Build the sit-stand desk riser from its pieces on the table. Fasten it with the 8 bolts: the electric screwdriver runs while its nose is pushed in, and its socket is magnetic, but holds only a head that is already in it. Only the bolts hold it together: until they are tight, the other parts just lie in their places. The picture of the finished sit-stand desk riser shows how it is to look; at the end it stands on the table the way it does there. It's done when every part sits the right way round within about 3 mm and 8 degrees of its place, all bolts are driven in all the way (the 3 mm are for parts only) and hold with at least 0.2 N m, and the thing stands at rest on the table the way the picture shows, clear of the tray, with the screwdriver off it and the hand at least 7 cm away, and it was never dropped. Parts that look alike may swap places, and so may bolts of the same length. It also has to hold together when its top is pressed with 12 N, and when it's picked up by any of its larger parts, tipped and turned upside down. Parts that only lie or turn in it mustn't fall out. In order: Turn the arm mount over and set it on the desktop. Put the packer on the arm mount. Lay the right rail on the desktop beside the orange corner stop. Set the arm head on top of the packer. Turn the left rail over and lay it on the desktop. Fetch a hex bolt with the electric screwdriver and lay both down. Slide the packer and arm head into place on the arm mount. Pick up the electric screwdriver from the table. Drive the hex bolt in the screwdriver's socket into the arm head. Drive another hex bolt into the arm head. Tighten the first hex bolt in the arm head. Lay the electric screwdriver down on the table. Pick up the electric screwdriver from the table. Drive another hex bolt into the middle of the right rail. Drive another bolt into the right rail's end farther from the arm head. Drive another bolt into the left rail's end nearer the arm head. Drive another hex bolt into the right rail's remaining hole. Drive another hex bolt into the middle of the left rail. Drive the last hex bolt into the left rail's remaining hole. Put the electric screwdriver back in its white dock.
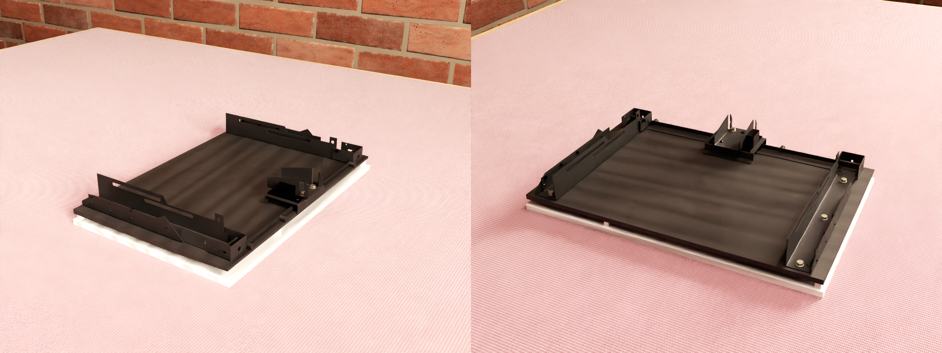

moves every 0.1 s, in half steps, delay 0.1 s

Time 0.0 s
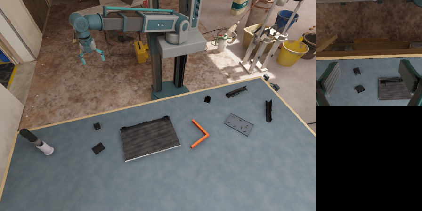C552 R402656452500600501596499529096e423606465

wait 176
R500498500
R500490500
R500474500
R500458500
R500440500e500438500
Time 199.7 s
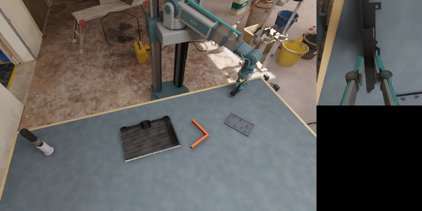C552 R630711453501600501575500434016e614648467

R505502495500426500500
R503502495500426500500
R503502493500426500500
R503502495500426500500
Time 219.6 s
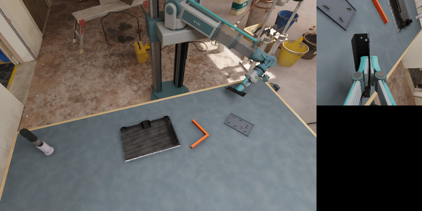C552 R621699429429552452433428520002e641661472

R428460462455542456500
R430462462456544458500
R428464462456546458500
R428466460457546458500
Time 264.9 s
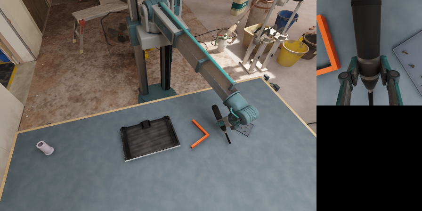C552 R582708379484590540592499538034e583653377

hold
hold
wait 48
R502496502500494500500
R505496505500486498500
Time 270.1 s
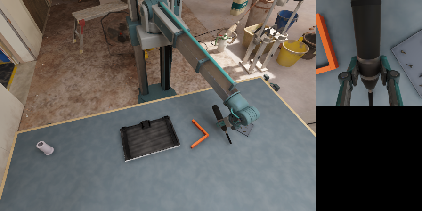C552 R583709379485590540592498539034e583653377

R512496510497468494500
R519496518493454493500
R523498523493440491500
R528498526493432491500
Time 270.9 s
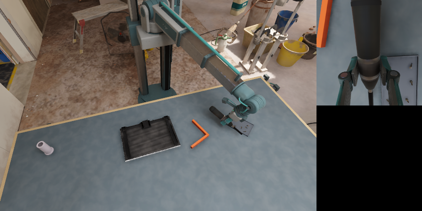C552 R589709383473594522557497582034e593651390

R528502526498430502500
R526506525499436504500
R519516518498452502500
R510524513500472502500
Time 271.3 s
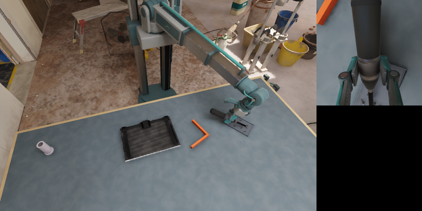C552 R593710386466594510523498597034e600652401

R503522506
hold
hold
hold
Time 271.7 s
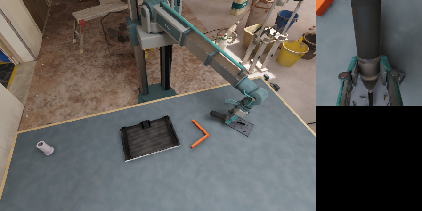C552 R594713387465594507514498599034e601655404

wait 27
R504500501
R510504501498502502500
R516506502
R520508501500504502500
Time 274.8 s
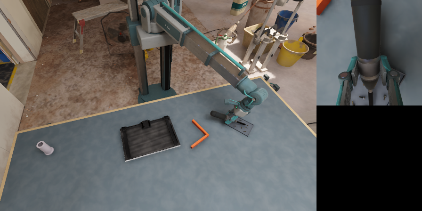C552 R595714387465593507515498599034e602655404

R524506501
R530502498500502500500
R534500495
R531498494
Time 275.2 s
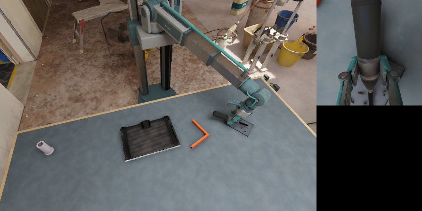C552 R599715387465593507516499599034e605657404

R522498483500488500500
R511498464500468502500
R504500445500448502500
R503500433500436502500
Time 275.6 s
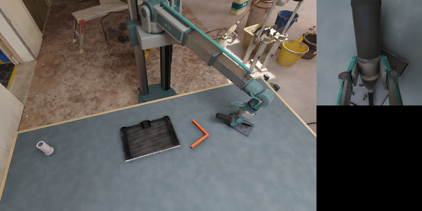C552 R602715382465593502503499600034e610657402

R507500436500436502500
R513500446500440502500
R515498464498454502500
R514498482498472502500
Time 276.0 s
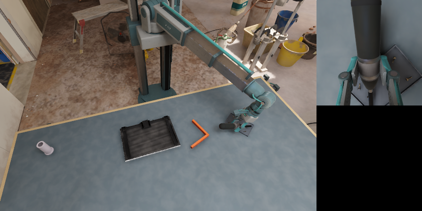C552 R604715373466594493474498596034e610657399

R510496497
hold
hold
hold
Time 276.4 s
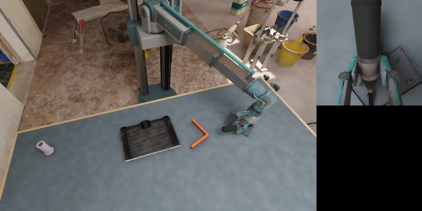C552 R606715371466593489466499594034e611657399

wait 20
R502498500
hold
R504498499
R508500497500494500500
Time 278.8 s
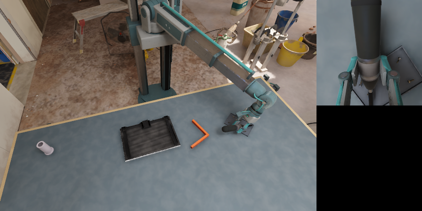C552 R606715371466593489466499594034e611657399

R511502492502488498500
R515504480503474495500
R520506467505464493500
R522508458505456491500
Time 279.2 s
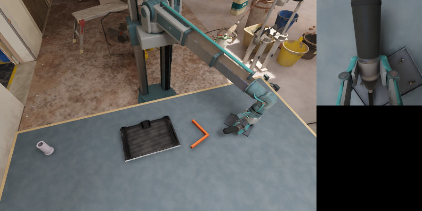C552 R608716369468594487458498591034e611657399

R524508456500454488500
R520506467485460480500
R515504480468468470500
R509502491452476462500
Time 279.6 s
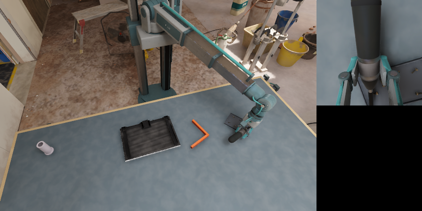C552 R611717362479596480438503578034e610658396

R506500497448480461500
R504498501457484470500
R504496501475492483500
R506498501503502506500
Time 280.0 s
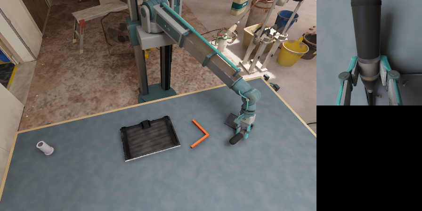C552 R612717362500590456433533567034e598660408

R506498501527512522500
R506498499545518536500
R506500499554520543500
R506498499557522547500
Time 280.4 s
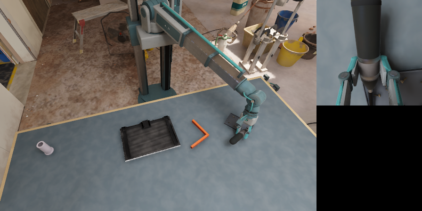C552 R612717362489594469434516573034e602659404

R506498499557522547500
R504498499557522547500
R504498501555522547500
R506498501550520541500
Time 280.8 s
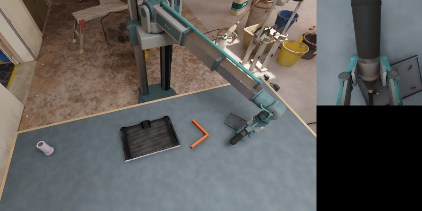C552 R612718362464593501442477578034e616659386

R506498499541516535500
R502496498527512522500
R495494497512508510500
R491488493492500499500
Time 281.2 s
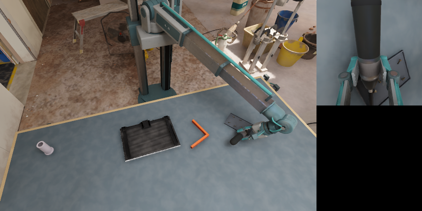C552 R611719362449583524454451574034e626664371

R489484491474494489500
R489478491459486482500
R489478495453484478500
R492480499457484480500
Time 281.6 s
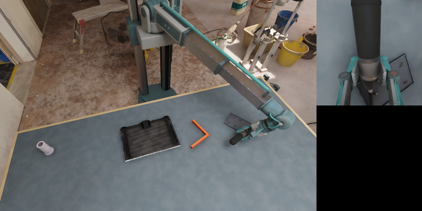C552 R610716360454588511449464578034e623661375

R494484499466488485500
hold
hold
hold
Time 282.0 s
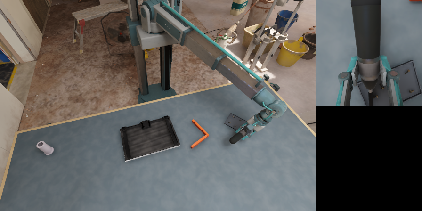C552 R609714360461592492442482580034e617657386

hold
R500498500498500500500
hold
hold
hold
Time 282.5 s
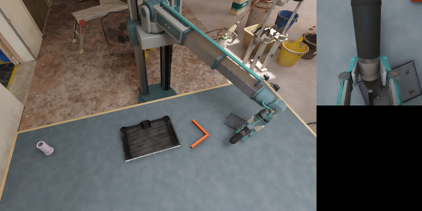C552 R609714360461592491442483580034e617657387

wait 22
R500496502
R501498506498502498500
R499498510494504497500
R497500519485510496500
R494500527479516493500
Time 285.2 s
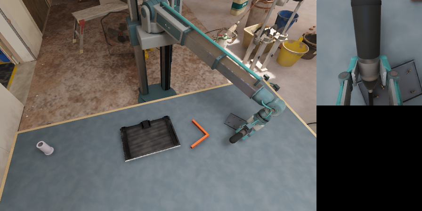C552 R609714360462592490443485581034e616656388

R491500536474520489500
R489498538472522488500
R489500540470522486500
R489500540470522486500
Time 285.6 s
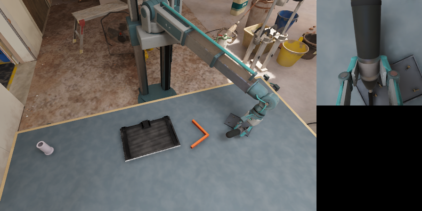C552 R608714366466592481452500587034e613657397

R489502540469522484500
R489502538471522484500
R494502531478518489500
R501502520
